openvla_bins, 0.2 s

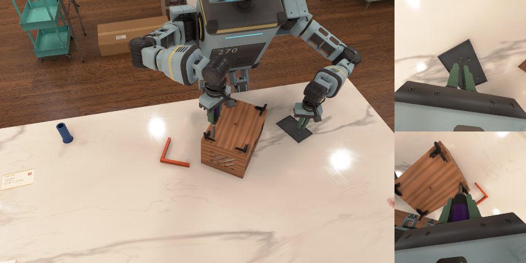R 62 -55 1072, 2 65 76, -70 56 -45, 29. L 485 -28 1364, 0 65 76, -99 -8 8, 10. Base. Camera 1082, -1 -65 -76

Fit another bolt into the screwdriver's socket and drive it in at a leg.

128 129 130 128 128 128 1 128 128 128 128 128 128 23 128 128 128
